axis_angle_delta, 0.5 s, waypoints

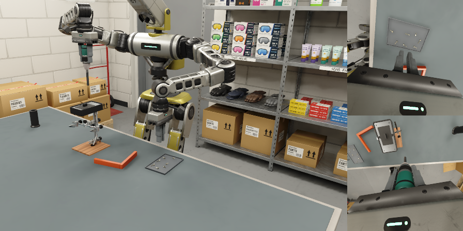R 420 -145 387, 1 0 -100, 0 -100 0, 34. L 463 269 110, 0 0 -100, 100 -5 0, 10. Base. Camera 1419 835 595, -83 -44 -33, -48 88 2

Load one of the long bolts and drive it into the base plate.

right position: 0.0 0.0 0.1; gripper: 0.0
left position: 0.0 0.5 -0.9; rotation: 0.00 0.00 -1.00 14.7; gripper: 1.0
